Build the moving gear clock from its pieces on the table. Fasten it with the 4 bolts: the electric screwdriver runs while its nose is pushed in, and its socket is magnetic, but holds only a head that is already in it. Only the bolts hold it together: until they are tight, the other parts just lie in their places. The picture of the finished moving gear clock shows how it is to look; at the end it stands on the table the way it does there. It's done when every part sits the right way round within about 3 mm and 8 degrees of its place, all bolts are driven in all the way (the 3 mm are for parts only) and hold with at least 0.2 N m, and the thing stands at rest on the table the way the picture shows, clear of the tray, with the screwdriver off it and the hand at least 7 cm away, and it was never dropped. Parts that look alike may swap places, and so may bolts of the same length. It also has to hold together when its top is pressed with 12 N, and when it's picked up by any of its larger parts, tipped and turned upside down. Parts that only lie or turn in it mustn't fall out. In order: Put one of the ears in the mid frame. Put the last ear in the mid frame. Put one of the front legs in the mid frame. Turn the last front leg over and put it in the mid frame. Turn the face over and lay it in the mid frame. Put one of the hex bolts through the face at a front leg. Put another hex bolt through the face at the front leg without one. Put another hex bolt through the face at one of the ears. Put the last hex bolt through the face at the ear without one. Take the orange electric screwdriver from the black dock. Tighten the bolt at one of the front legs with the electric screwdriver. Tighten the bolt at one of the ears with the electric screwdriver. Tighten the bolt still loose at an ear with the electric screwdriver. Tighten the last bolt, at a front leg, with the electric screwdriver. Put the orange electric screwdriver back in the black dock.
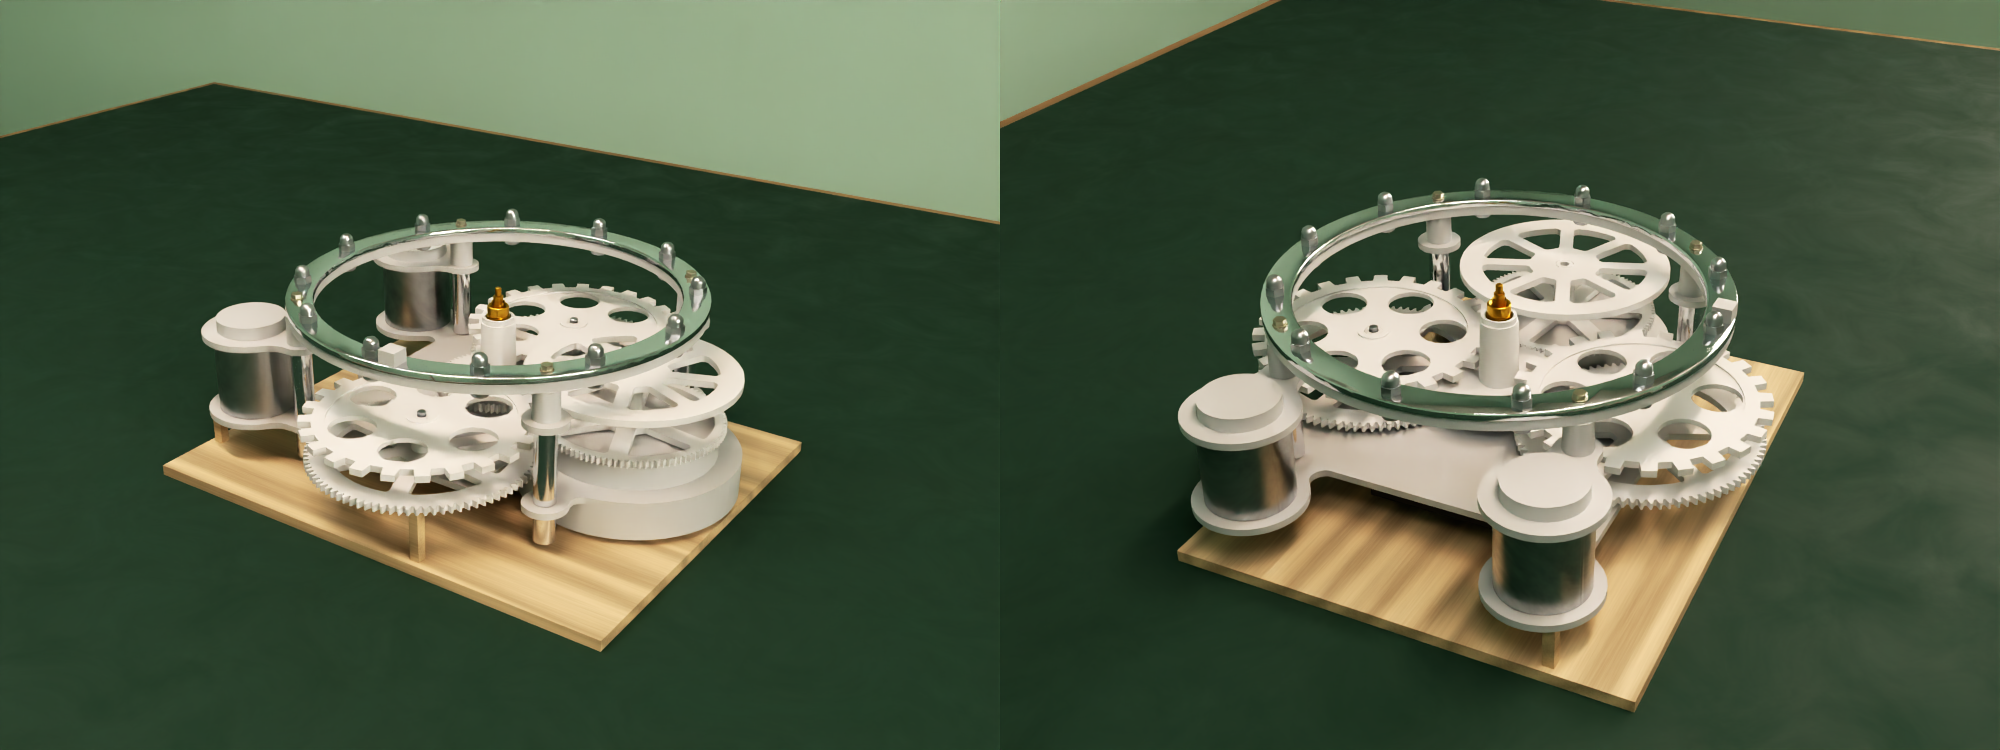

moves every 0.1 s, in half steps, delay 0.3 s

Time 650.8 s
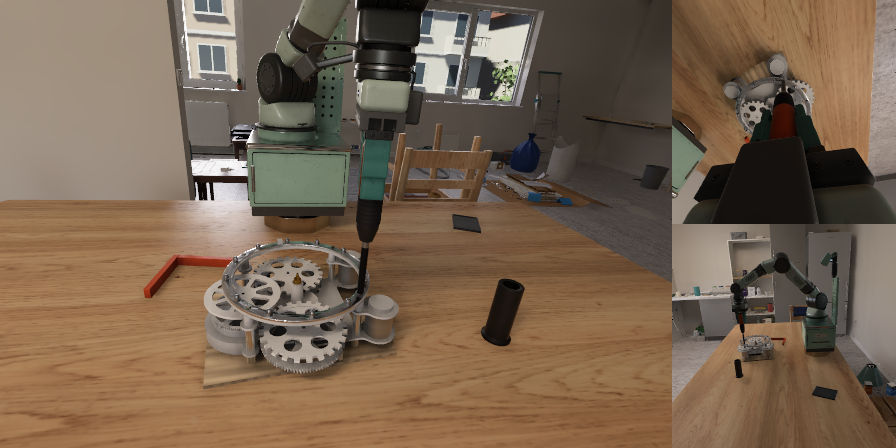C525 R513536352500600501500501400033e508442425

R500506502
hold
hold
hold
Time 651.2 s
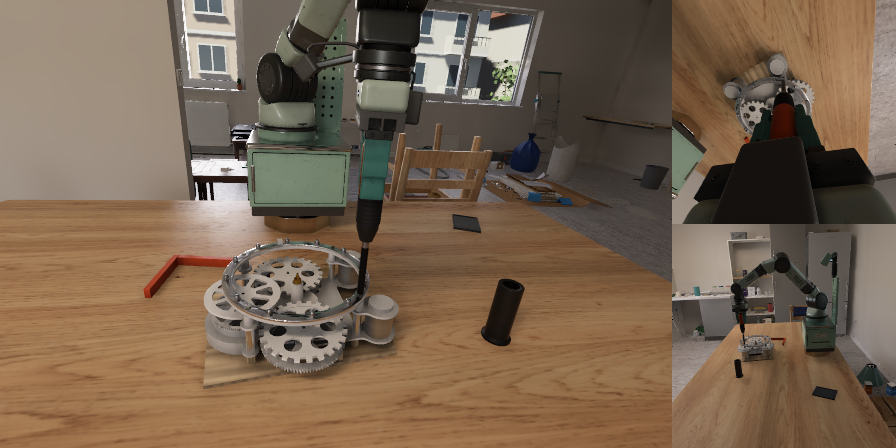C525 R513536352500600500500500400033e508442425

R500508498
hold
R502508500
hold
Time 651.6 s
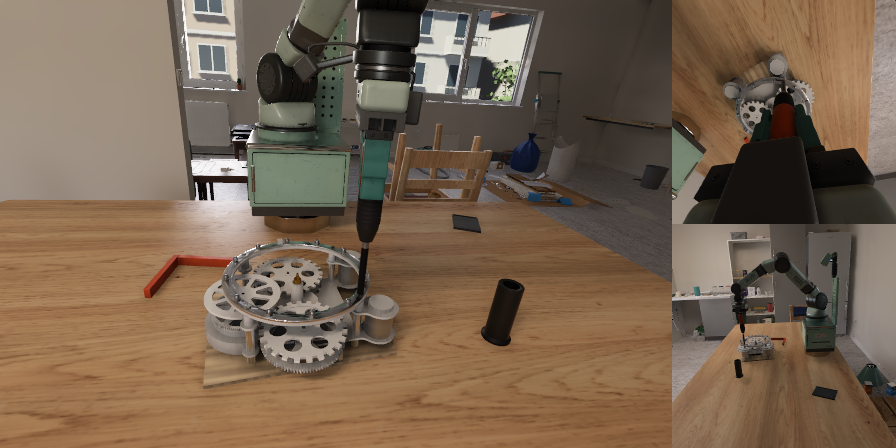C525 R513536352500600500500500400033e508442426

R500506500
R500508500
hold
hold
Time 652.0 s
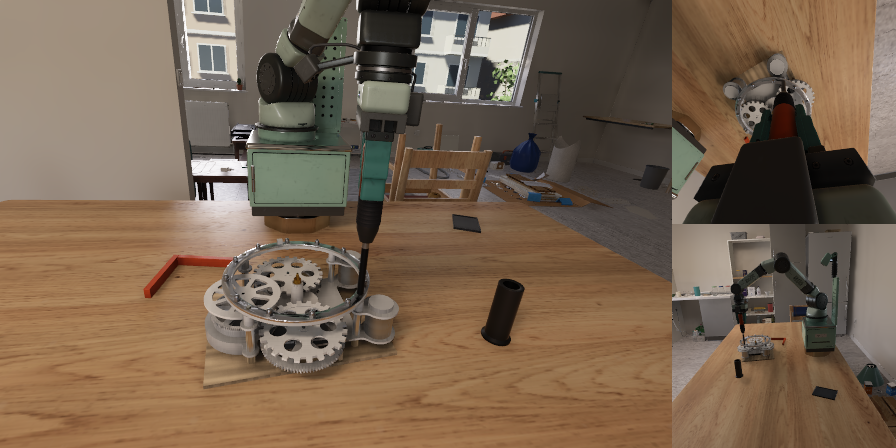C525 R513537352500600500500500400033e509442425

hold
hold
R500508500
hold
